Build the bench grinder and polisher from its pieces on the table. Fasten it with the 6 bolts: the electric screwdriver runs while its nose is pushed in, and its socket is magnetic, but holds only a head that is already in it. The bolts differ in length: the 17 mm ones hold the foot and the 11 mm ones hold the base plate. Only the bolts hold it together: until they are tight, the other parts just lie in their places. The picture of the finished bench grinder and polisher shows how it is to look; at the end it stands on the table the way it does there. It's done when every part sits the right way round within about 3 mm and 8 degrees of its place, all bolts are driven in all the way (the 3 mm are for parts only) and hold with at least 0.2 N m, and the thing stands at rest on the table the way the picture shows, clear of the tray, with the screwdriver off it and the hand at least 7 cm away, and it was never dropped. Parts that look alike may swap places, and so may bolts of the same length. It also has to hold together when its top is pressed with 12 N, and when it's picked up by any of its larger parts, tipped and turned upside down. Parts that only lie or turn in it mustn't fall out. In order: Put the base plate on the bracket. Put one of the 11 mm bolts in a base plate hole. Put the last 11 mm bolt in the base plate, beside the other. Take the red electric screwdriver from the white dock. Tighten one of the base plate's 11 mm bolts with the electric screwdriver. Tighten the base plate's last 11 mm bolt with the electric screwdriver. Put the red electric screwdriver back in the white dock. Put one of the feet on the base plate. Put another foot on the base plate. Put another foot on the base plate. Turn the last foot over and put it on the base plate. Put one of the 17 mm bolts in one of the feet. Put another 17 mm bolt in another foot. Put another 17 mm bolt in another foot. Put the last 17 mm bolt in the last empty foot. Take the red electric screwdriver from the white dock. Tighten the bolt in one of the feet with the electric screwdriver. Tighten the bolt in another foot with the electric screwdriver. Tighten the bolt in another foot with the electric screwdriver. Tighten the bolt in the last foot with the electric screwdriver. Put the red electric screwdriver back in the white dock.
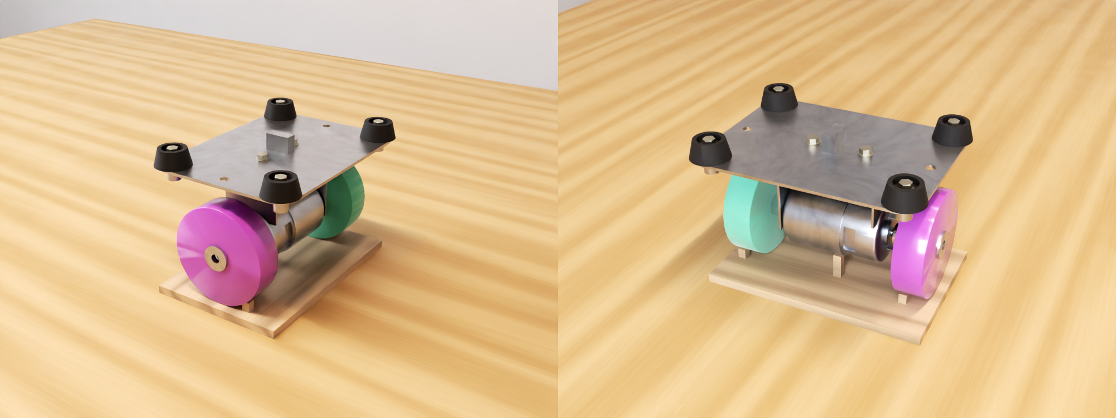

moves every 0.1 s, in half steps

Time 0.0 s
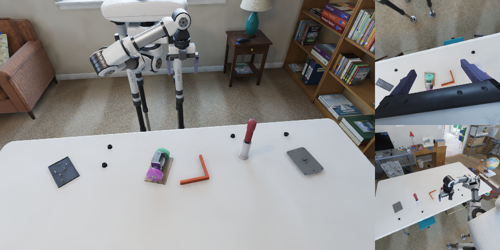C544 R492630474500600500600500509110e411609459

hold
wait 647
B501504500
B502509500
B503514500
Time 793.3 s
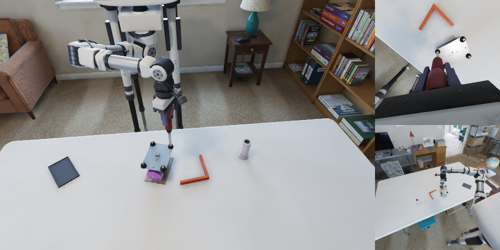C544 R478650414501600501457501410037e395596451

hold
hold
hold
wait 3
R500506500
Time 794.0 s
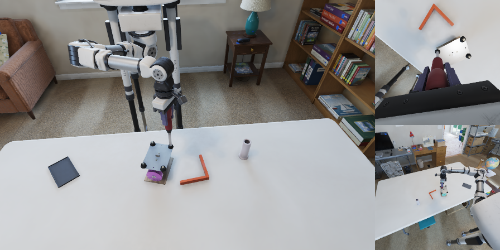C544 R478650414501600501457501410037e395596451

R500508500
hold
hold
hold
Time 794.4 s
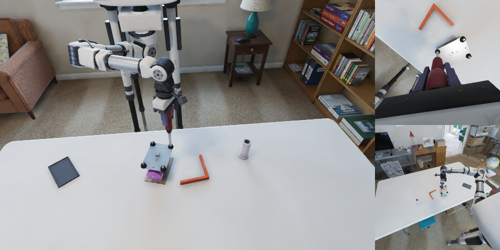C544 R478650414501600501457501410037e396596451

R498508500
hold
hold
R500508500
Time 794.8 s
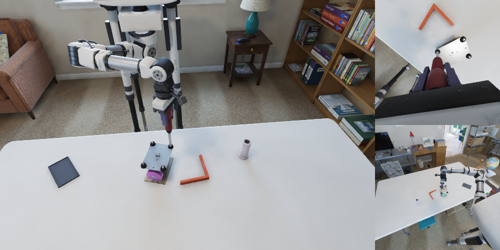C544 R478651414501600501457501410037e395596451

hold
hold
hold
hold
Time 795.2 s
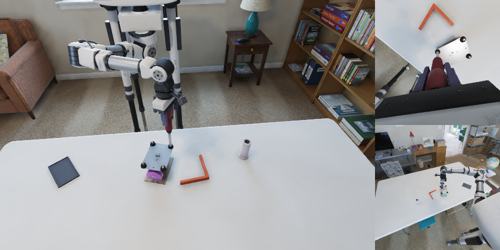C544 R478651414501600501457501410037e395596451

R500508500
hold
hold
R498508500
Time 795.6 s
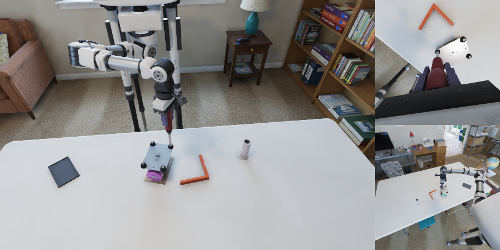C544 R478651414501600501457501410037e396596451

hold
hold
hold
R500508500
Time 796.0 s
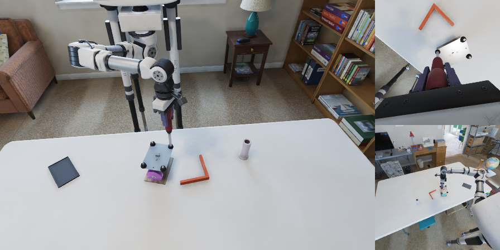C544 R478651414501600501457501410037e395596451

hold
hold
hold
hold
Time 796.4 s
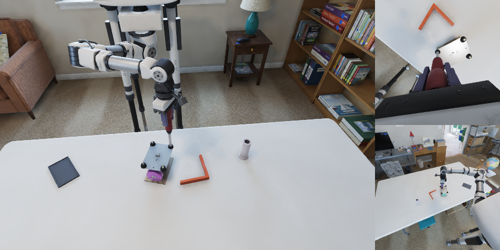C544 R478651414501600501457501410037e395596451

hold
Re502490504
hold
hold
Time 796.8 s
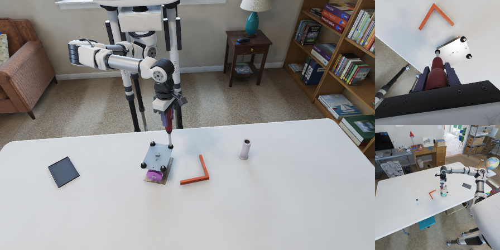C544 R478651414501600501457501410037e396595452

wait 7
R498506500
R498502500
R498500500
R500496500
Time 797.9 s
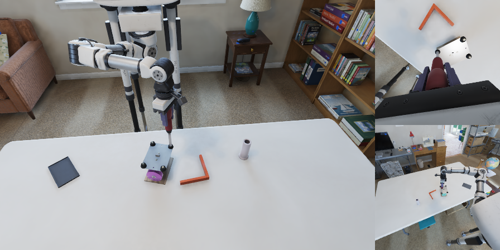C544 R478651414502600501457501410037e395595452

R500494500
R500490500
R498486502
R498486502
